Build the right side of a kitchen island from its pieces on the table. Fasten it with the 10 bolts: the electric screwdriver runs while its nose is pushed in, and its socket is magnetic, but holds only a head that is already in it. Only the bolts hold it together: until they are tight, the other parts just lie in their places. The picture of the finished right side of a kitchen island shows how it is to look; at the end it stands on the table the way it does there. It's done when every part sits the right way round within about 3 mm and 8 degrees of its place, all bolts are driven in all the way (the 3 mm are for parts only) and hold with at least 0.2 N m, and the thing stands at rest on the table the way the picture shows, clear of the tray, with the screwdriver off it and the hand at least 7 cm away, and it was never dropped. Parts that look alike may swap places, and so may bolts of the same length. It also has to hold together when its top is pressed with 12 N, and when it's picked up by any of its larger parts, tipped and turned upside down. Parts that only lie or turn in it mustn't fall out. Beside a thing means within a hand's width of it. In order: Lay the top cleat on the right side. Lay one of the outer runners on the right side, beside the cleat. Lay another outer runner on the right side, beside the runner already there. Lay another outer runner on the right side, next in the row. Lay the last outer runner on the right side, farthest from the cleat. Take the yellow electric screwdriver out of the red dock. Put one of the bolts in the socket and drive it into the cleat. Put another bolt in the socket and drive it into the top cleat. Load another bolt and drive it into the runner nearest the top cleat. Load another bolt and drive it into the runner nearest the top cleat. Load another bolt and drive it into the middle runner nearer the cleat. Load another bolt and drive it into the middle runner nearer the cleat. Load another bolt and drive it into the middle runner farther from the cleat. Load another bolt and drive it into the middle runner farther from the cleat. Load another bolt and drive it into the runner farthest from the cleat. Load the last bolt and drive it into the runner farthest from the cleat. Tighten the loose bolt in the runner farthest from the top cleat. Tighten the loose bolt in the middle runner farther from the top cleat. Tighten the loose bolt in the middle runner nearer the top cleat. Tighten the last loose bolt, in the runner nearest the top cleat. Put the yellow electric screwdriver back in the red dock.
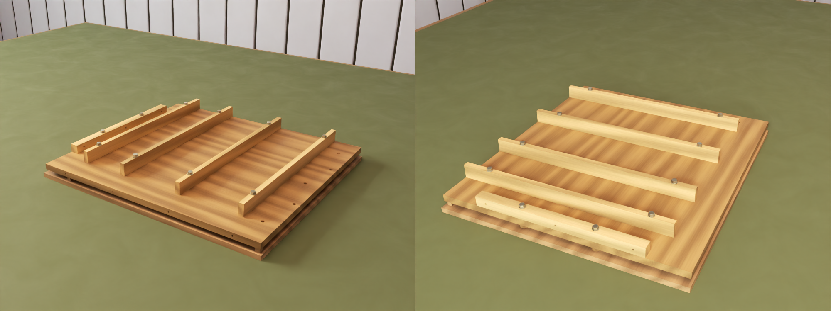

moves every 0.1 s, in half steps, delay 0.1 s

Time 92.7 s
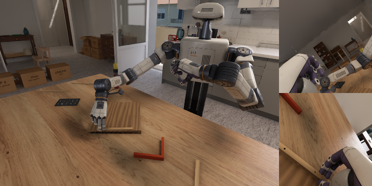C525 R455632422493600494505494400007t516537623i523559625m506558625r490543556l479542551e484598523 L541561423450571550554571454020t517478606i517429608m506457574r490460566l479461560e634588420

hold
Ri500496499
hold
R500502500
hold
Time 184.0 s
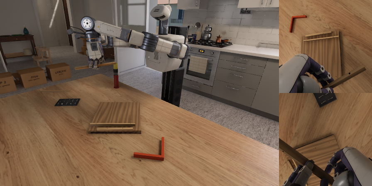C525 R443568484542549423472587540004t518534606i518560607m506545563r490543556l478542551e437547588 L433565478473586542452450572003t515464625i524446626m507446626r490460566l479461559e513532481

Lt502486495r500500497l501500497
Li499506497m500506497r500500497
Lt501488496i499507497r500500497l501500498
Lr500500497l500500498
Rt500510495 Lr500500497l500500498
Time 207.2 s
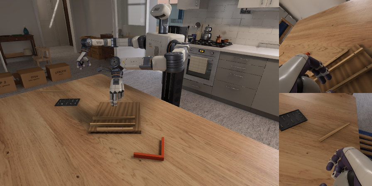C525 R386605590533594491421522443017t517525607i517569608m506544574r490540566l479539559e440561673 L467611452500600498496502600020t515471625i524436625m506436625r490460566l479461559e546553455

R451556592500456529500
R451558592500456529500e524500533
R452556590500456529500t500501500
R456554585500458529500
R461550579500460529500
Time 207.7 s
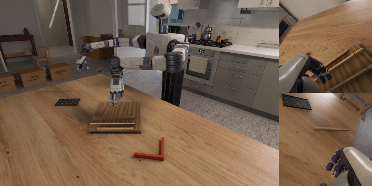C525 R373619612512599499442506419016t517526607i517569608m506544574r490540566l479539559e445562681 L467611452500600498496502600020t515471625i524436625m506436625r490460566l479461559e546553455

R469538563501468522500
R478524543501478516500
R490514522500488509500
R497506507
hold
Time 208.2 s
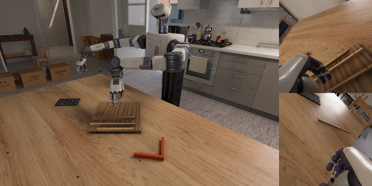C525 R368625621500600500456500410015t517526607i517569608m506544574r490540566l479539559e447564682 L467611452500600498496502600020t515471625i524436625m506436625r490460566l479461559e546553455

hold
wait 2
B502493508
B504479523
B506463540
B507453550
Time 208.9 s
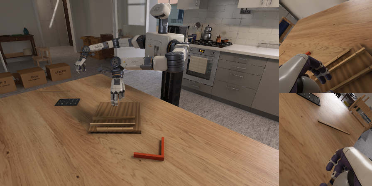C525 R364624617499600500460500408015t517526607i517569608m506544574r490540566l479539559e437564681 L470611451500600498492502600020t515471625i524436625m506436625r490460566l479461559e548553460

B506452551
B503462541
B501479524
B500489513
B500483519
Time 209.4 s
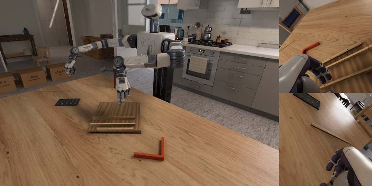C525 R348625604500600500473500404015t517526607i517569608m506544574r490540566l479539559e415564678 L476611455501600498478502598020t515471625i524436625m506436625r490460566l479461559e554553473

R503498499500500500500 B500468536
B499455550
B497452552
B496458545
B497473529
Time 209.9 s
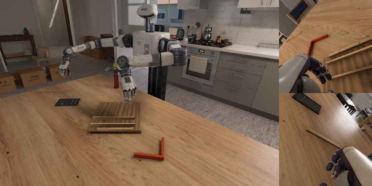C525 R338625590500600500487500401015t517526607i517569608m506544574r490540566l479539559e392564672 L486611461501600498465502594020t515471625i524436625m506436625r490460566l479461559e560553490

B498487514
B497486517
B495472532
B492458547
B489453552
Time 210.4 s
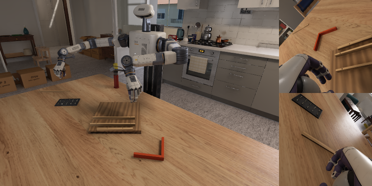C525 R335624580499600500496500400015t517526607i517569608m506544574r490540566l479539559e379563668 L494612465500600499456501590020t515471625i524436625m506436625r490460566l479461559e564553503

B488458547
B491472532
R504496495
hold
hold
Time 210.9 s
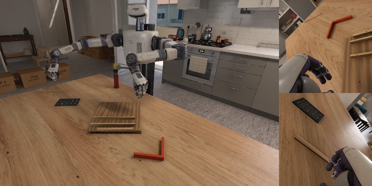C525 R330624571500600500508500400015t517526607i517569608m506544574r490540566l479539559e367564663 L501611476501600498446502584020t515471625i524436625m506436625r490460566l479461559e567553518

hold
hold
hold
hold
hold
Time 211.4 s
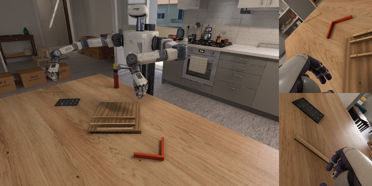C525 R330624571500600500508500400015t517526607i517569608m506544574r490540566l479539559e367564663 L501611475501600498446502584020t515471625i524436625m506436625r490460566l479461559e567553517

hold
hold
hold
hold
hold
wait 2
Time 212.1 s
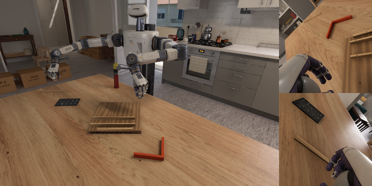C525 R330624571500600500508500400015t517526607i517569608m506544574r490540566l479539559e367564663 L502611475501600498446502584020t515471625i524436625m506436625r490460566l479461559e567553518

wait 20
R498504490
R496514470
R495528445500502500500
R490542421
R491550410500502500500
R492554413499502502500
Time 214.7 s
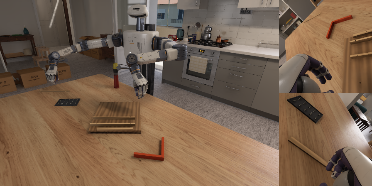C525 R329630560500600500507500400015t517526607i517569608m506544574r490540566l479539559e367570649 L502611475501600498446502584020t515471625i524436625m506436625r490460566l479461559e567553518

R494552433499502502500
R496548461
R498536486
R499520497
hold
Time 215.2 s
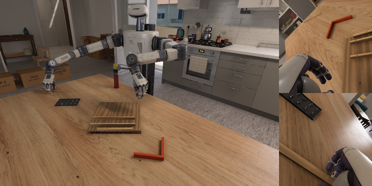C525 R328641548500600500506500400015t517526607i517569608m506544574r490540566l479539559e370576637 L501611475501600498446502584020t515471625i524436625m506436625r490460566l479461559e567553518

hold
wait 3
R500502500
R500504500
R500506500
R500508500
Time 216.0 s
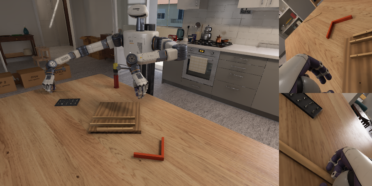C525 R328642548500600499506499400015t517526607i517568607m506544574r490540566l479539559e370577637 L502611475501600498446502584020t515471625i524436625m506436625r490460566l479461559e567553518

hold
Rt501504500i501495501
Rt500503499i500497499m500500499
Rt501508497i501493497m500500497r500500497l500500498
R501508503t501510496i502490496
Rm500500497r500500497l501500497
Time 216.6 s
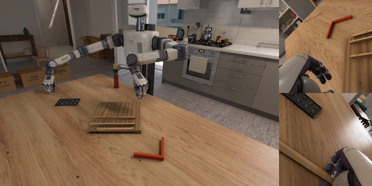C525 R328642548500600499506499400008t517531605i518563606m506544572r490540564l479539558e370577637 L502611475501600498446502584020t515471625i524436625m506436625r490460566l479461559e567553518

R500504500t501507499m500500497r500500497
R500506500t501507498i501493498m500500497l501500497
Rt501507498m500500497r500500497
R500508500t501508497i501491497m500500497l500500498
Rm500500497r500501497l500500498
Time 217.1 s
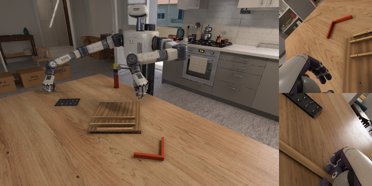C525 R328642548500600499506499400004t518534605i519561606m507544568r490540560l480539554e370577637 L502611475501600498446502584020t515471625i524436625m506436625r490460566l479461559e567553518

Rt500509497i501491497m500500497
Rt501509496m500500497r500501498l500501498
Rm500501498r500501498
Rm500501498
Rr500501499l500501499
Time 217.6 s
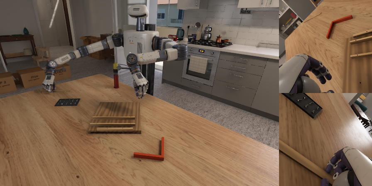C525 R328642548500600499506499400004t518534605i518561606m507545563r490542556l479541551e370577637 L502611475501600498446502584020t515471625i524436625m506436625r490460566l479461559e567553518

Rr499501499
hold
Rl499501500
hold
Rr500501500
hold
hold
hold
hold
hold
hold
hold
hold
hold
hold
hold
hold
hold
Ri502491496
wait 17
Rt500508497 L498500499t500503500i500497500m500497500
R500502500t500507497i501492497 L491492500503498503500
R500492500i501493497 L483480503506494507500
R500470500t500506498 L471464506508490512500
R503444499499502497500 L463452509510486516500
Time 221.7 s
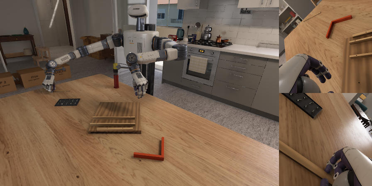C525 R328641548500600500506500400004t518534605i519561607m507545563r490543556l478542551e370576637 L500609475498600501444499583026t515474625i524433625m506433625r490460566l479461559e566552517

R524430482502506490500i500494497 L458444514511486518500
R548430458505512480500 L456440515515484520500
R572442441508514473500 L455440512515484520500
R583448435510518469500t500506497 L456440510514482522500e472478498
R585450436511520467500e506480454 L455438512514482522500
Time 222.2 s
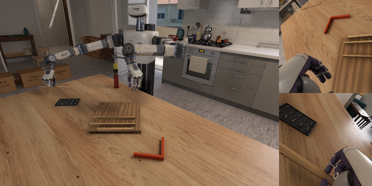C525 R338626540513599502498503400004t518533606i518560607m507545563r490543556l478542551e369571633 L489595479482598510436481574026t515474625i524433625m506433625r490460566l479461559e560548517

R587446437511520467500 L456432515514482522500
R583442439512520468500 L456434515515482520500e473468501
R582446441515520472500 L454438514514484522500e472466503
R580440442517522473500 L452438513514484522500
R580438447519524473500 L453438516514482522500
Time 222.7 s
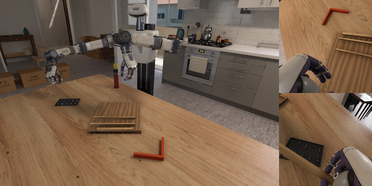C525 R359613526539592508484515403004t518533606i518560607m507545563r490543556l478542551e372567621 L477580482463591517431461561026t515474625i524433625m506433625r490460566l479461559e554540517

R580434451520524476500 L455438517514482522500
R583436455523526478500e516464450 L453440516514482522500
R581434458524528480500 L453440516514484522500e471478504
R581430463525530483500 L454440514514484522500
R581426467526532486500 L454434514514482522500
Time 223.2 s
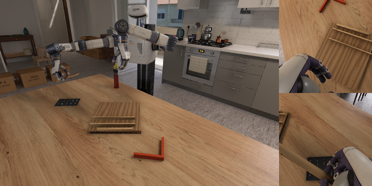C525 R379597515558581513468537413004t518533606i518560607m507545563r490543556l478542551e375557610 L465564486445581520432442545026t515474625i524433625m506433625r490460566l479461559e546536518

R585426473527534488500 L456440515515482520500
R582422474528538493500 L454440514514482522500
R583420477530542496500 L452440513514484522500
R580420480530546501500 L454440514514484522500
R578418483530550503500 L453440516514484522500
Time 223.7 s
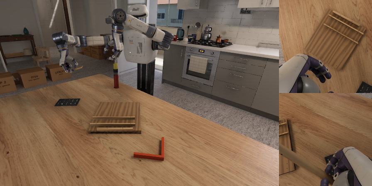C525 R400578509567573512448558437004t518533606i518560607m507545563r490543556l478542551e382546599 L453549489428567520438426527026t515474625i524433625m506433625r490460566l479461559e538532520

R569422490527554508500 L450446517514482522500
R561424497524556511500 L447452520513484519500
R554430503520556514500 L442466520510486516500
R549432509517556516500 L441482517508490512500e465490513
R543438511516556518500 L443500513505494509500
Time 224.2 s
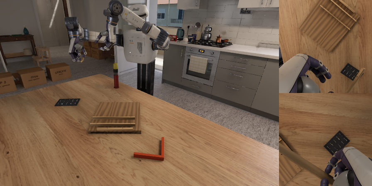C525 R415560507563577497424561479004t518533606i518560607m507545563r490543556l478542551e391532592 L440537494417553516448415511026t515474625i524433625m506433625r490460566l479461559e530528523

R537440511513554519500e544434485 L449512510
R530452507510544516500e542434491 L460518506501498503500
R520464505506532511500e536442499 L470516504
R510480502504518506500 L481508502
R504492502
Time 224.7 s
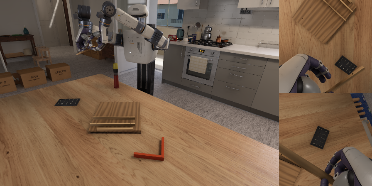C525 R422549508549586483415551513004t518533606i518560607m507545563r490543556l478542551e400519590 L430540495415550515451413508026t515474625i524433625m506433625r490460566l479461559e523529525

hold
hold
hold
hold
hold
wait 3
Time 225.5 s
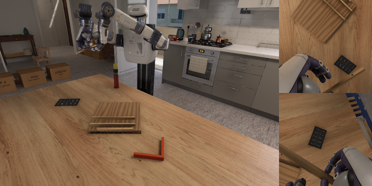C525 R422549509548586483415551515004t518533606i518560607m507545563r490543556l478542551e400519590 L429540495415550515451413509026t515474625i524433625m506433625r490460566l479461559e523529525

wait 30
L496504500
L481520502
L465534504503502499500
L458536505
L462528507
L478516505
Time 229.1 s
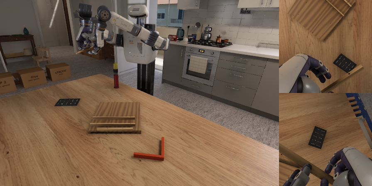C525 R422549509548586483415551515004t518533606i518560607m507545563r490543556l478542551e400519590 L422546496415550516450414508026t515474625i524433625m506433625r490460566l479461559e517531527

hold
hold
Lt500497500i500501500m500501500
Lt500493500i500505500m500505500
hold
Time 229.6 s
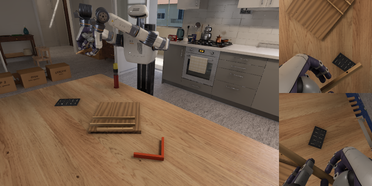C525 R422549509548586483415551515004t518533606i518560607m507545563r490543556l478542551e400519590 L421547497415550516450414508022t515471625i524434626m506434625r490460566l479461559e516532527

Lt500494500i500505500m500505500
Lt500495500i500506500m500505500
Lt500495500i500505500m500505500
Lt500495500i500506500m500505500
Lt500495500i500506500m500505500
